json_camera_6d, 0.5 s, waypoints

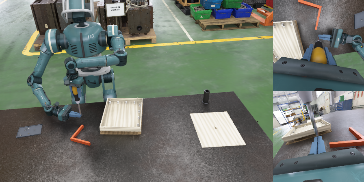R -372 157 1558, 98 14 -16, -21 55 -81, 2. L -367 22 1468, 3 84 54, -94 -17 31, 36. Base. Camera 1035, -4 -83 -55
{"right": {"position": [-0.372, 0.157, 1.558], "rotation": [0.028, -0.825, -0.564, -0.209, 0.547, -0.810], "gripper": 0.002}, "left": {"position": [-0.367, 0.022, 1.468], "rotation": [-0.351, 0.511, -0.785, -0.936, -0.165, 0.311], "gripper": 0.036}, "base": [0.000, 0.000, 0.000]}

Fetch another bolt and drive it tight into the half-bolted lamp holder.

{"right": {"position": [-0.372, 0.157, 1.558], "rotation": [0.028, -0.825, -0.564, -0.209, 0.547, -0.811], "gripper": 0.000}, "left": {"position": [-0.367, 0.026, 1.470], "rotation": [-0.351, 0.510, -0.785, -0.936, -0.166, 0.311], "gripper": 0.000}, "base": [0.000, 0.000, 0.000]}
